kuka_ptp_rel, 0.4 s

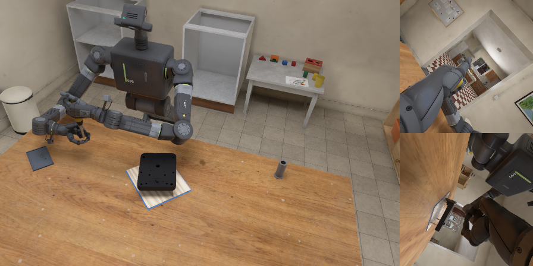R joints 28 31 -15 90 117 -94 -158, 432 -114 140, 38 90 -20, -92 39 1, 0, tips 18 40 107, 19 51 108, 7 45 63, -10 43 56, -22 42 51. L joints 63 19 -63 99 129 -22 27, 395 -169 363, -59 -80 11, -81 58 -11, 0, tips 66 -95 80, 22 -47 82, 5 -43 79, -11 -40 77, -29 -49 77. Torso joints 263. Base. Camera 1317 625 1126, -75 -17 -65, -27 96 7

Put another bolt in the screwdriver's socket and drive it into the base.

R: PTP_REL {A1 0.36, A2 0.45, A3 0.53, A4 1.15, A5 0.61, A6 -0.02, A7 1.51}
L: GRIP(0.5)
